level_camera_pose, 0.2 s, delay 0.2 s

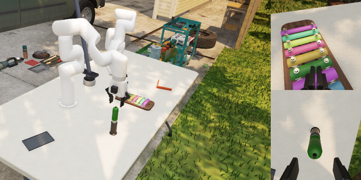R -13 772 1200, 0 100 0, 90 0 -43, 62. L 35 951 1645, 57 57 -59, -71 -1 -70, 3. Camera 1010, 6 49 87, 99 -12 0
R497693550500600500590500457062 L509738661557557441429499430003

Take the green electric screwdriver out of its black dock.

R496703550500600500591500457062 L509738661557557441429499430007
